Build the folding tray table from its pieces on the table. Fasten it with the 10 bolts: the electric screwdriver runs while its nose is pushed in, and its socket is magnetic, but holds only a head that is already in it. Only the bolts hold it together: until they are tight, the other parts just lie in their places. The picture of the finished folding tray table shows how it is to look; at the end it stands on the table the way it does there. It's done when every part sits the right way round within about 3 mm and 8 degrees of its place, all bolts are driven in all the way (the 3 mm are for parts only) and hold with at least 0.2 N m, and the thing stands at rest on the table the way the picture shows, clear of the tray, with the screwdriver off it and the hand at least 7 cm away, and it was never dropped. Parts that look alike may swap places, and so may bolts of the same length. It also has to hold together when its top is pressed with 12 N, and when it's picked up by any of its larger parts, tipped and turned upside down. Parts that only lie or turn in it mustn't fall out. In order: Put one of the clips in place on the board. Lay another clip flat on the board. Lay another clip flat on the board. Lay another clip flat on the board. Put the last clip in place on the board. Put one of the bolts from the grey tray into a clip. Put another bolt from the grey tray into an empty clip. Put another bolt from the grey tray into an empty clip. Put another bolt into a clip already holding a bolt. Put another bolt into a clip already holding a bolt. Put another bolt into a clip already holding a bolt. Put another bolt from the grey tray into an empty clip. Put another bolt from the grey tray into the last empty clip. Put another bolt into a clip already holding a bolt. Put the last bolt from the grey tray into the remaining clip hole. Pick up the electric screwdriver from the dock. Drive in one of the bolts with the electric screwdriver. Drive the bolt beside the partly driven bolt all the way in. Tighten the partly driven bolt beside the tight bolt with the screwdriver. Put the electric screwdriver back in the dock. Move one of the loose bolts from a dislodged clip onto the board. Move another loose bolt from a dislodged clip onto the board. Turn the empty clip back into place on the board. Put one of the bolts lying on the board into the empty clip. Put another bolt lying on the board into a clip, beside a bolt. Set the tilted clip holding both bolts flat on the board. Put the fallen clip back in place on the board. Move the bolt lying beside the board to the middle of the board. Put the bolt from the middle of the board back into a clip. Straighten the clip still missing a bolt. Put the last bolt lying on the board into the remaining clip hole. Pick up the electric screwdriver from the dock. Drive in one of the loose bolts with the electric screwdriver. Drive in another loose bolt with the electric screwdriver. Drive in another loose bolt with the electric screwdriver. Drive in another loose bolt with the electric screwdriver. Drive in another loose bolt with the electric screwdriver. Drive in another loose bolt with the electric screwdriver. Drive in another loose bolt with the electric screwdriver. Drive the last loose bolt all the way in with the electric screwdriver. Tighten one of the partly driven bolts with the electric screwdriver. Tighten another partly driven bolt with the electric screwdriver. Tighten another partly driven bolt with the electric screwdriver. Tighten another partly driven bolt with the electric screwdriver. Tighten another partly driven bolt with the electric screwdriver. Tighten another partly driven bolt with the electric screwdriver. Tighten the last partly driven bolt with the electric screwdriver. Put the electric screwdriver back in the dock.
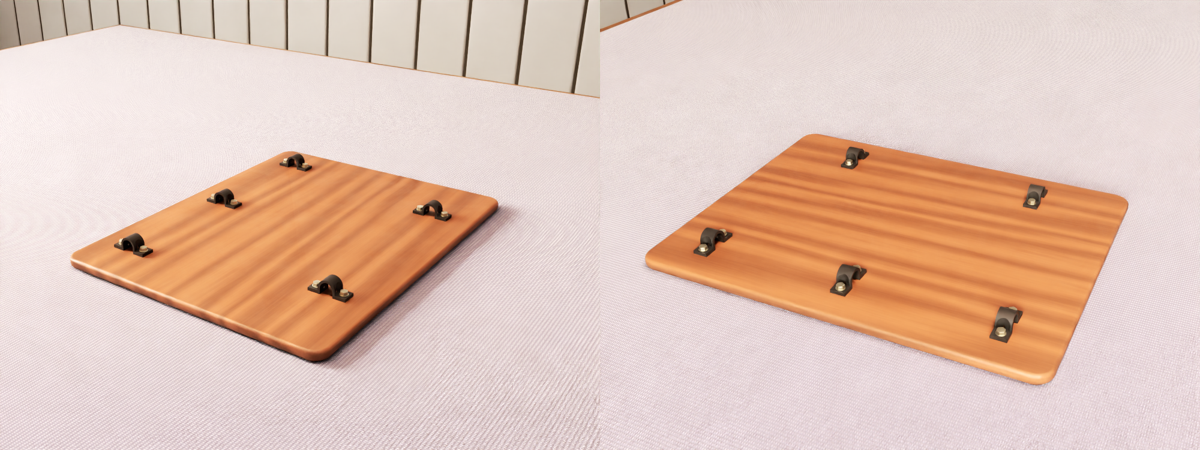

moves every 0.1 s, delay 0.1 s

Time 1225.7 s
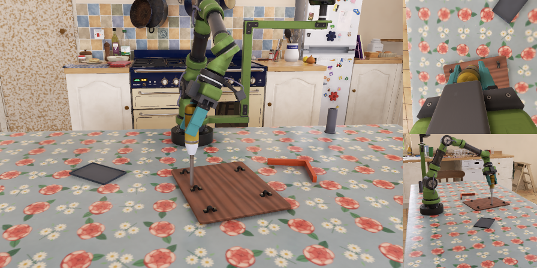C518 R489565449459590484470503595041e503486530

R501505499
R501504500
R500503500
R500503500
